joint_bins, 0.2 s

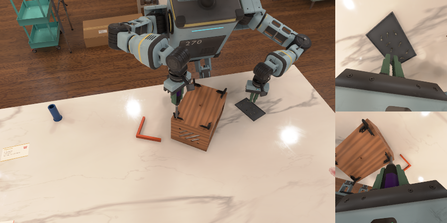R joints 142 40 -104 87 -72 94 11, 552 -250 310, 1 0 -100, 56 -83 0, 29. L joints 89 51 -78 120 70 -90 -138, 419 219 56, 0 0 -100, -43 -90 -1, 8. Torso joints 406. Base. Camera 1256 -431 1082, -63 13 -76, 20 98 -1

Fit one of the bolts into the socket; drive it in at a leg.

126 130 128 131 127 126 130 1 128 128 128 128 128 128 128 21 128 128 128 128
